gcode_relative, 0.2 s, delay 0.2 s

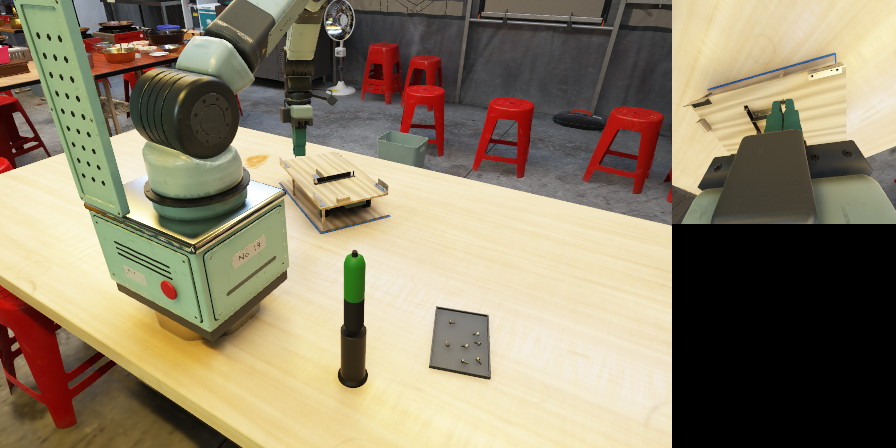R 469 126 129, -13 -6 -99, 61 78 -12, 6. Camera -430 -567 579, 72 46 -51, 54 -84 -1

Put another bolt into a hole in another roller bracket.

G91 G1 X3.4 Y11.0 Z-11.6 A1.7 B-0.6 C1.2 S0.0
